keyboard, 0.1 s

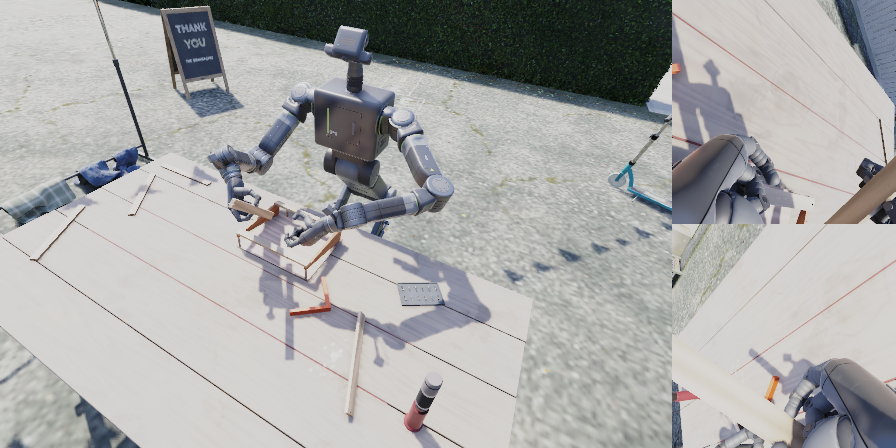R -215 696 867, 88 17 -44, -42 70 -58, 12, tips 17 28 106, 18 65 108, 6 45 62, -11 43 56, -22 42 51. L -113 733 850, -78 12 61, 37 -69 62, 27, tips 16 -18 106, 16 -76 107, 6 -44 74, -10 -41 66, -21 -39 60. Base. Camera 948, 3 65 76, 100 -5 0

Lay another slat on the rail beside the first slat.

R> d4 r1 s4 e1 l2 x12 L> a6 r2 w1 i1 q2 j1
